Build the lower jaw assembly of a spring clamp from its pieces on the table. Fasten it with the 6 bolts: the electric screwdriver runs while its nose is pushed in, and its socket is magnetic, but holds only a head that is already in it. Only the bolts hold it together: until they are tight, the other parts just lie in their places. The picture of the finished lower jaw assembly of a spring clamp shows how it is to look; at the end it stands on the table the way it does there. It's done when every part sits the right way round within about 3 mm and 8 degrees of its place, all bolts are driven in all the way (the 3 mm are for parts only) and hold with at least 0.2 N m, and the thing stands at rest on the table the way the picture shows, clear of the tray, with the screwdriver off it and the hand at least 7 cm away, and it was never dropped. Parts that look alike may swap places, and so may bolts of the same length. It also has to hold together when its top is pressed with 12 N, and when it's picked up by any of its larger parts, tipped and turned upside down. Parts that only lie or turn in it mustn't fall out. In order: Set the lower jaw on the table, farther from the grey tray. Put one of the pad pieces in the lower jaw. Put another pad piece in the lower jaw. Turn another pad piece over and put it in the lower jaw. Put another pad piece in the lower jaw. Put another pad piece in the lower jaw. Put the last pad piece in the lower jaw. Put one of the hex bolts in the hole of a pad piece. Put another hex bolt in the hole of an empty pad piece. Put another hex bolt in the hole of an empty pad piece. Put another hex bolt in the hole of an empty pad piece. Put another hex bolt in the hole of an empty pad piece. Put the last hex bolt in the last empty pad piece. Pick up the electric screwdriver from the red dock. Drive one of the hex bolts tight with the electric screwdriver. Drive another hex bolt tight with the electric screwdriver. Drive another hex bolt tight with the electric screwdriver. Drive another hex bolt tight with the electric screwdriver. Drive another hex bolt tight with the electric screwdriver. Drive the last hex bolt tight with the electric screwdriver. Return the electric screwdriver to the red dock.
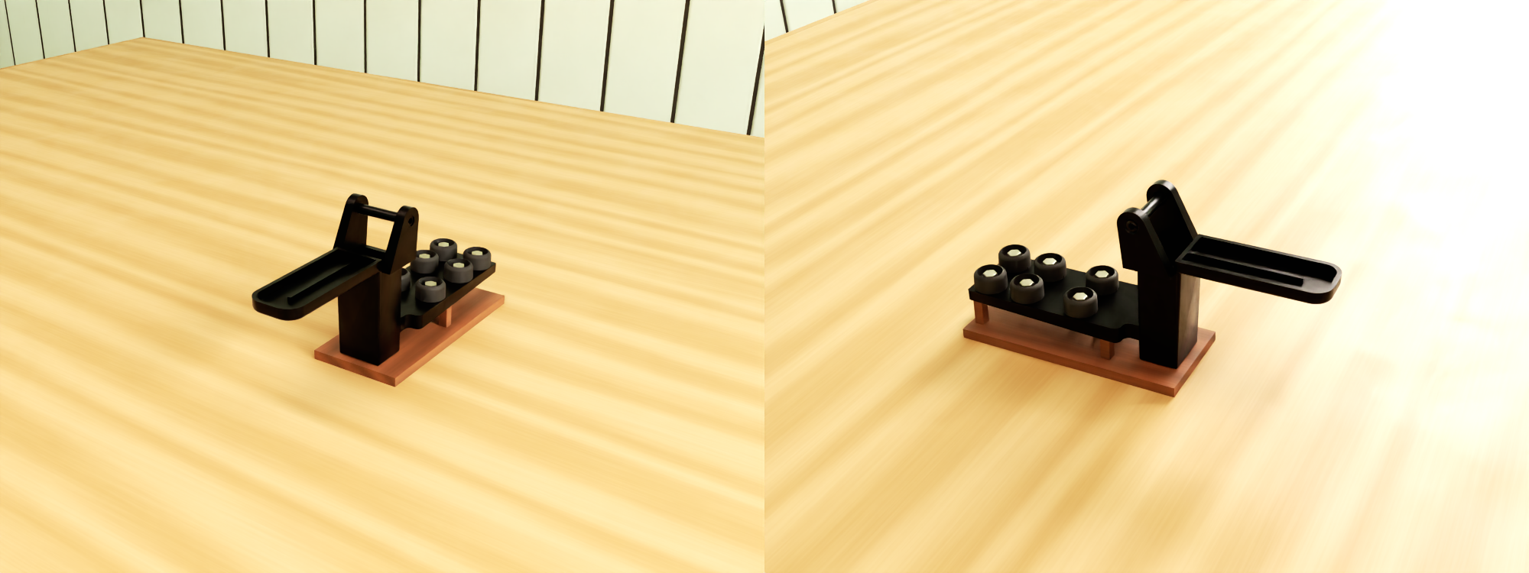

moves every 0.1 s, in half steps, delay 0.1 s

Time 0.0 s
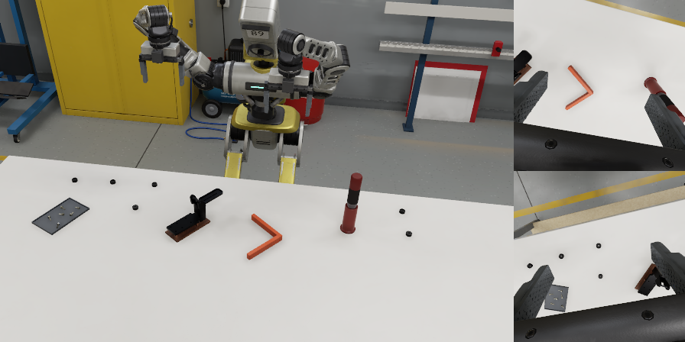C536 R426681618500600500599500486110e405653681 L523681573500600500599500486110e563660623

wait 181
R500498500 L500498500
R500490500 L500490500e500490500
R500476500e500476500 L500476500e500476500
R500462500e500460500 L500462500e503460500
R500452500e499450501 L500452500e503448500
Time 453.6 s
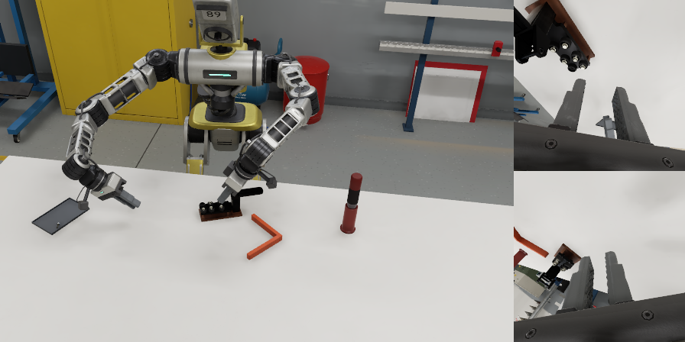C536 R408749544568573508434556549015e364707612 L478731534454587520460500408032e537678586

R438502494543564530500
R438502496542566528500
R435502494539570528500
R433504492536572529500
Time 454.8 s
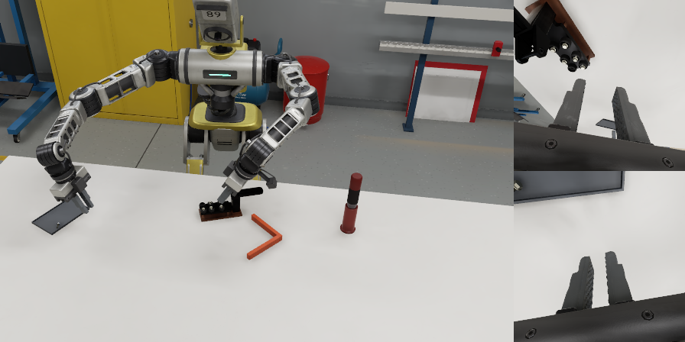C536 R373751541530595503542484589015e361696611 L478731534454587520460500408032e537678586

R469500495509540511500
R469502495507540512500
R470502497506538514500
R467502500505538513500
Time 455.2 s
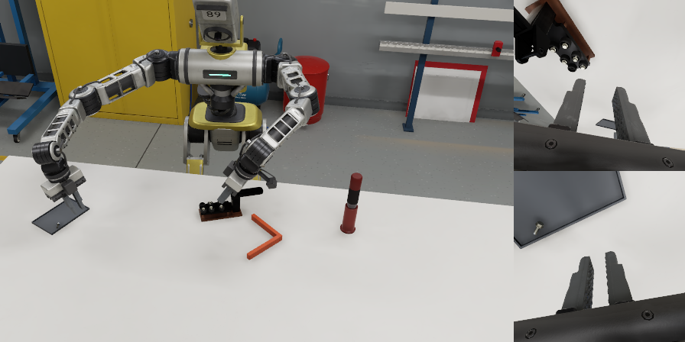C536 R366751540521598502569484571015e361695611 L478731534454587520460500408032e537678586

R466502501506540511500
R467502500505538513500
R473502497503536511500
R473504497502536510500
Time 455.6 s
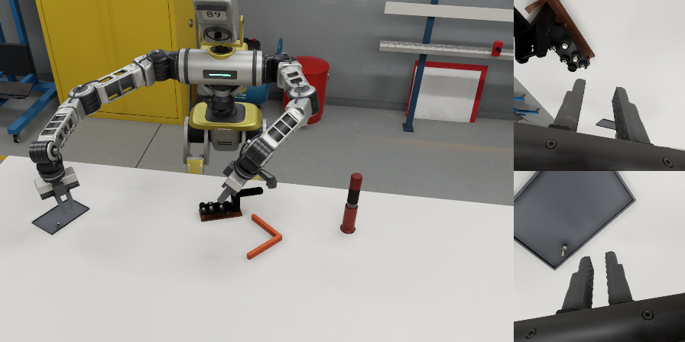C536 R358752540512599501588489546015e361694611 L478731534454587520460500408032e537678586

R473506494502534510500
R472508495502532510500
R473512497500534511500
R477512498500528508500
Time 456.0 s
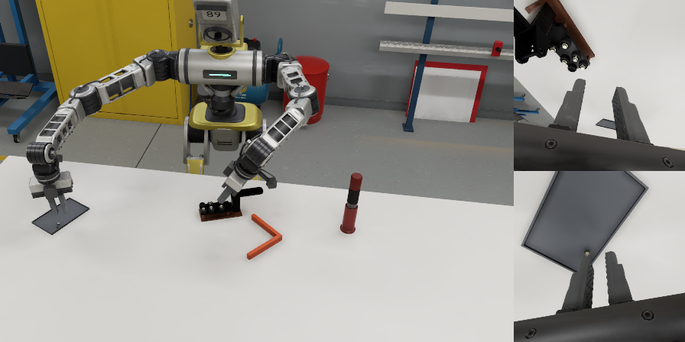C536 R352753539504600501598496521015e362694610 L478731534454587520460500408032e537678586

R490512499500514503500
R497508500
R499504501499500501500
hold
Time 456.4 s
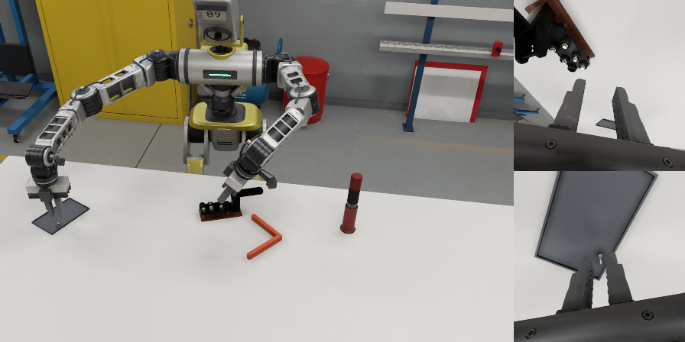C536 R349755539501600500600499508015e363695609 L478731534454587520460500408032e537678586

R500500500
hold
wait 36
R500502500
R499506499
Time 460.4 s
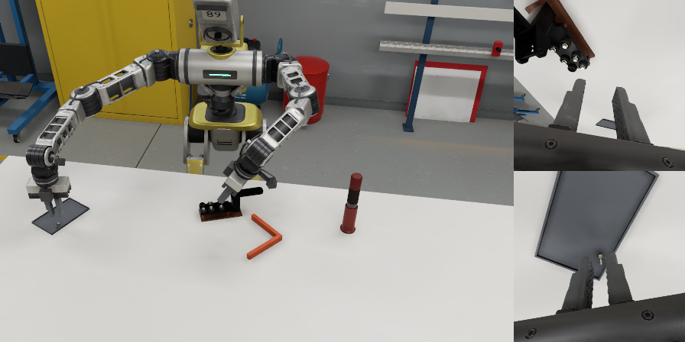C536 R349755539500600500600500508015e363695610 L478731534454587520460500408032e537678586

R499510499
R499516499
R499520499
R499522499
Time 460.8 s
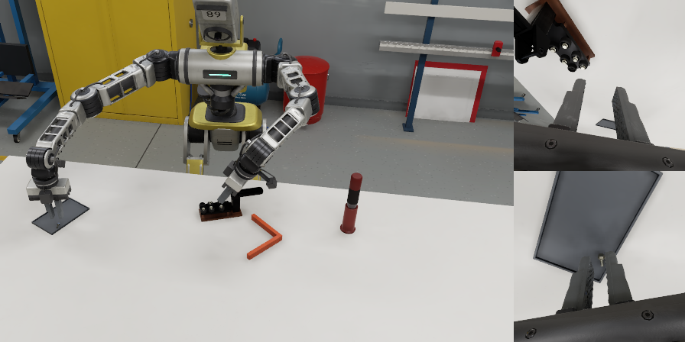C536 R349758539500600500600500508015e363696609 L478731534454587520460500408032e537678586

R500520500
R501516499
R500512500
R500508500
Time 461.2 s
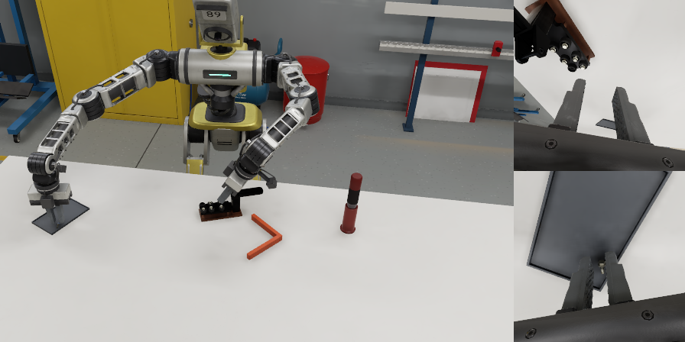C536 R349762538500600500600500508015e365698608 L478731534454587520460500408032e537678586

R500504500
R500502500
hold
hold
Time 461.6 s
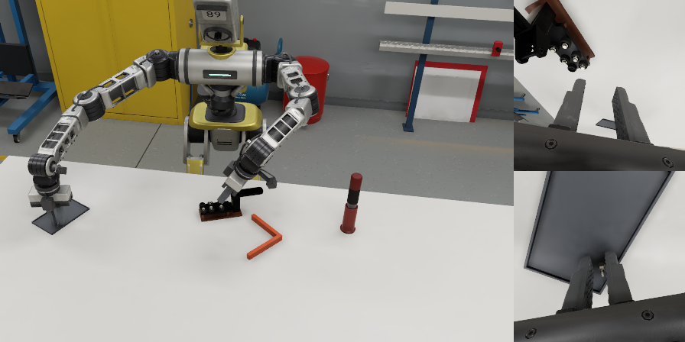C536 R349763539500600500600500508015e365698608 L478731534454587520460500408032e537678586

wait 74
R500500500500500500485
hold
hold
hold
hold
hold
hold
hold
hold
hold
hold
R500494500
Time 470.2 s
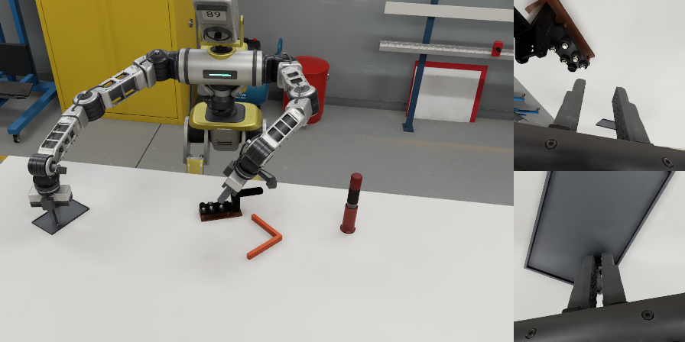C536 R349763539500600500600500508008e365698608 L478731534454587520460500408032e537678586

R503486500501498499500
R509478503500490497500
R519474504500478494500
R533476506500460489500
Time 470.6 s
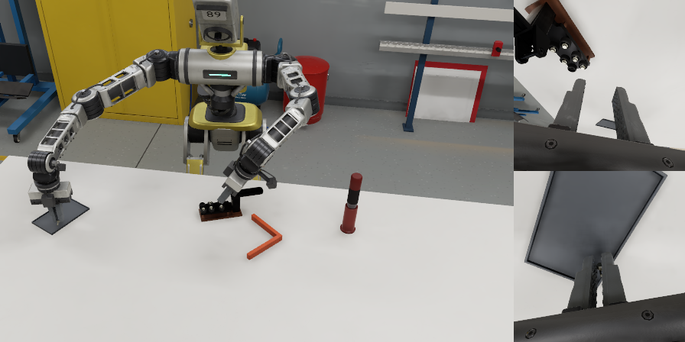C536 R350760539501600500599499514008e364697609 L478731534454587520460500408032e537678586

R547480506499444483500
R555486508495432479500
R565490509492424476500
R568494512489420476500
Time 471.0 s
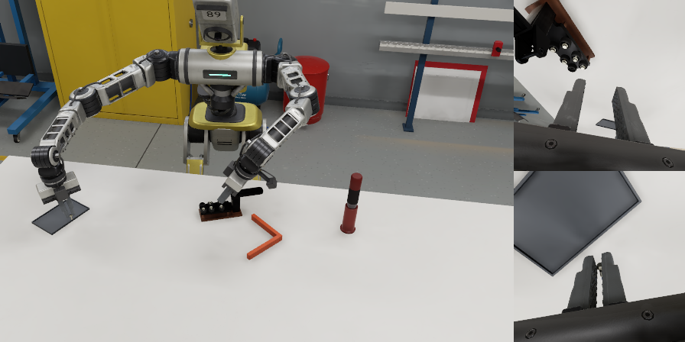C536 R361756540515599501582487556008e362696611 L478731534454587520460500408032e537678586

R568494512485420475500
R567496513481420474500
R565496512478422474500
R564494511475424474500
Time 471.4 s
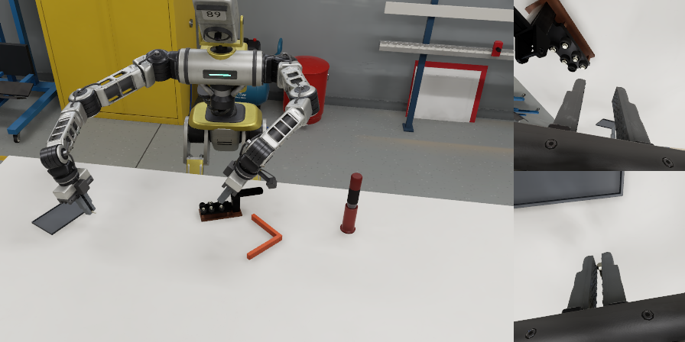C536 R376754543532595503531487594008e360698613 L478731534454587520460500408032e537678586

R564492508472424474500
R564490508468426473500
R564490511465428473500
R564490513461430472500
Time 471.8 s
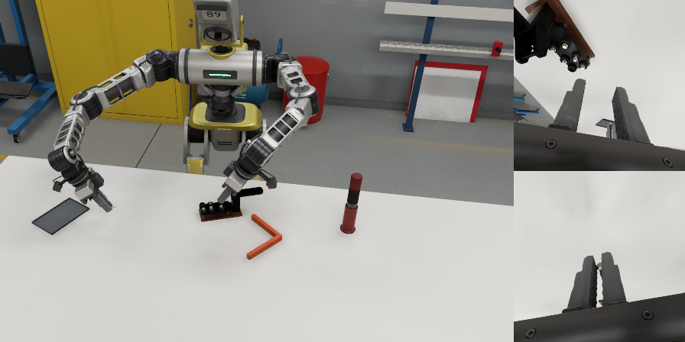C536 R390752545548587505474509596008e360701614 L478731534454587520460500408032e537678586

R565492512459430470500
R564494511457434470500
R565494509454436470500
R565492509449438469500
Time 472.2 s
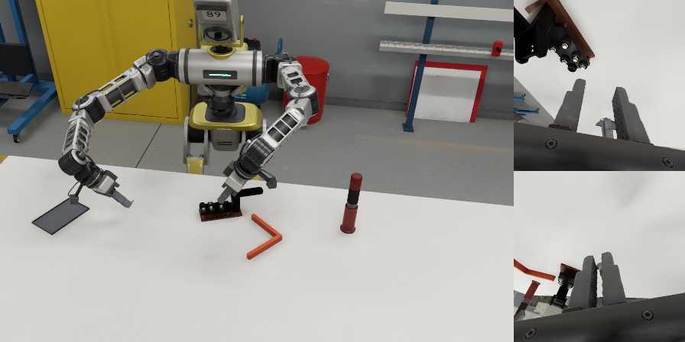C536 R405751547563577508437546562008e361706614 L478731534454587520460500408032e537678586

R567490511447440469500
R564492511444444469500
R564494511442446468500
R567494511440450468500
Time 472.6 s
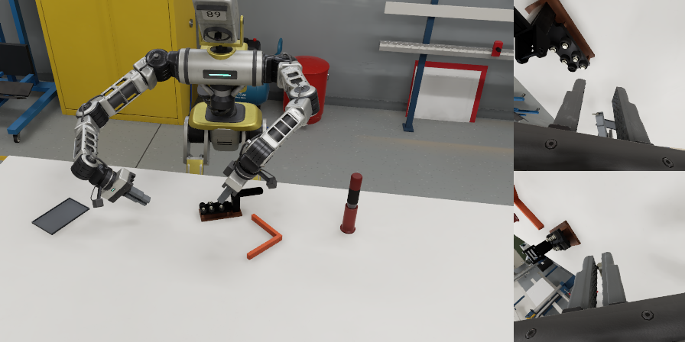C536 R419749549576564510435576506008e363712615 L478731534454587520460500408032e537678586

R563494509440454468500
R551494507450464475500
R538494506461474480500
R534494507465478481500
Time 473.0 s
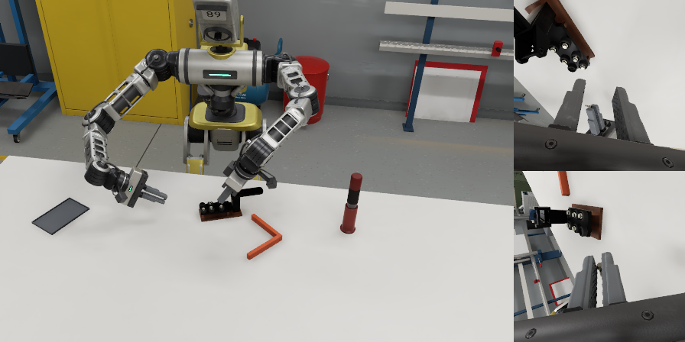C536 R432748551585551511458579455008e367718615 L478731534454587520460500408032e537678586

R531496507467480483500
R533496506466482484500
R531498505466482484500
R531496505467482483500
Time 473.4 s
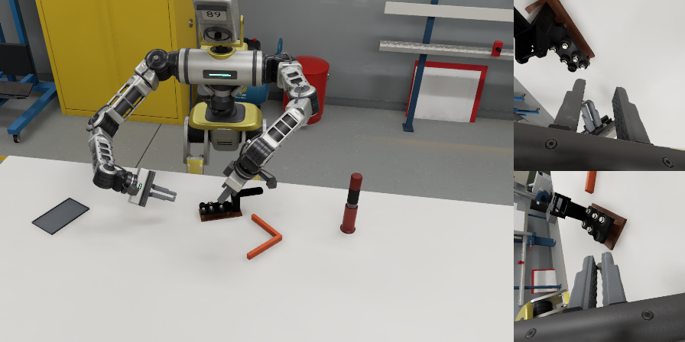C536 R439747552589543512477568430008e370722615 L478731534454587520460500408032e537678586

R533496506467484483500
R533498506464486483500
R533498506464486483500
R533498506464486483500
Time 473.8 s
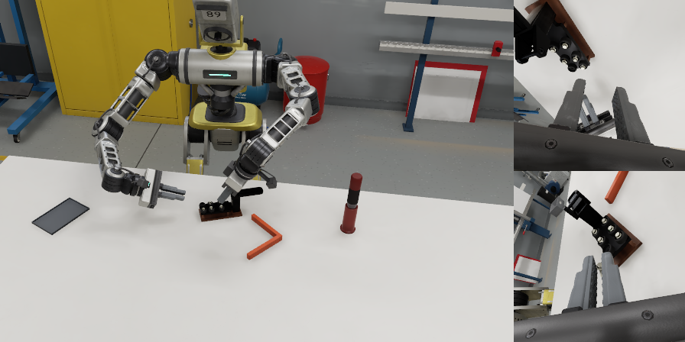C536 R447746554593535513494548413008e374726615 L478731534454587520460500408032e537678586

R533496506464486483500
R530500506468488484500
R527500503471492487500
R524502503473492488500
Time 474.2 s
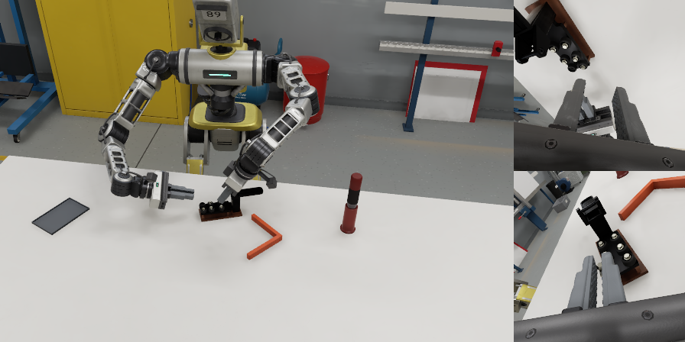C536 R454746555595526514508524403008e378731616 L478731534454587520460500408032e537678586

R523504502476492488500
R520510502477494489500
R519516504478494491500
R511520502489496495500
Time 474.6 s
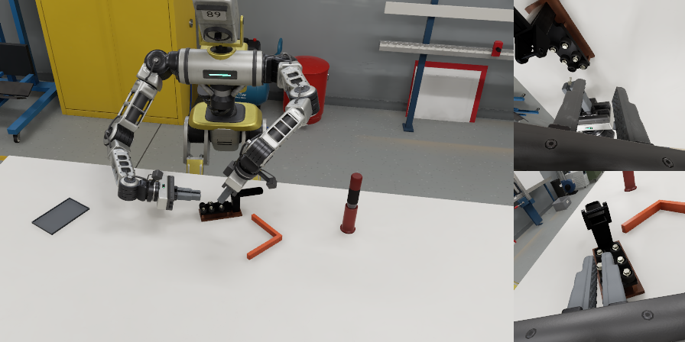C536 R458747555597521514514504401008e382734616 L478731534454587520460500408032e537678586

R503518500
R499514499500500500500
R500510497
R501504499
